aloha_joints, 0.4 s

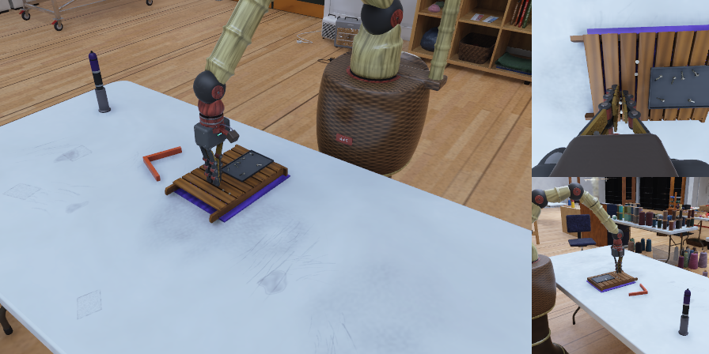R joints 17 34 35 73 0 38 77, 646 -182 73, 1 0 -100, -100 7 -1, 6. Torso joints 255. Base. Camera 1427 565 828, -66 -48 -58, -59 81 0
[0.290, 0.588, 0.616, 1.272, 0.003, 0.656, 1.349, 0.05, 0.255, 0.000, 0.000, 0.000]

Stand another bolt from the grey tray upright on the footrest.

[0.289, 0.606, 0.622, 1.264, 0.002, 0.641, 1.350, 0.03, 0.255, 0.000, 0.000, 0.000]
